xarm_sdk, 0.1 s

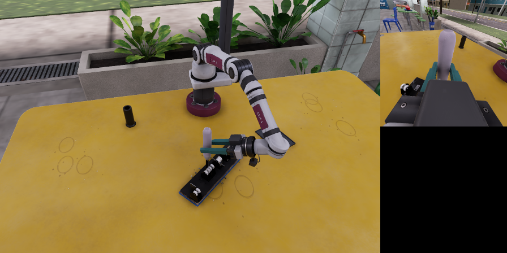R 411 -83 155, -48 -82 -32, -86 51 0, 29. Camera 1053 -237 860, -73 11 -68, 18 98 -2
arm.set_servo_cartesian([411.1, -82.6, 154.5, -180.0, -71.4, -120.4])
arm.set_gripper_position(312)

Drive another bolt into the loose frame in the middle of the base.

arm.set_servo_cartesian([410.7, -83.0, 155.0, -179.7, -71.5, -120.9])
arm.set_gripper_position(1)
